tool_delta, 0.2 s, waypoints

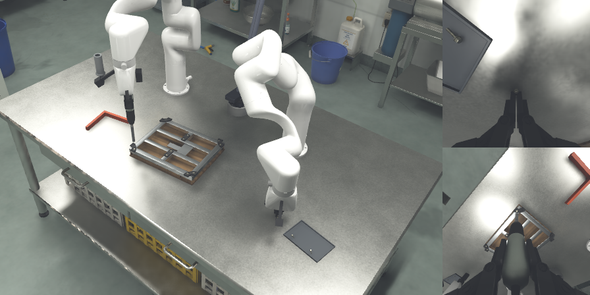R -299 950 1334, 0 100 -1, -16 1 99, 31. L 243 1202 1048, 3 98 20, -99 0 15, 2. Camera 1989, 2 66 75, 100 -3 0

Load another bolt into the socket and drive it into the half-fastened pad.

R500500499500500500469 L498501497500500500498
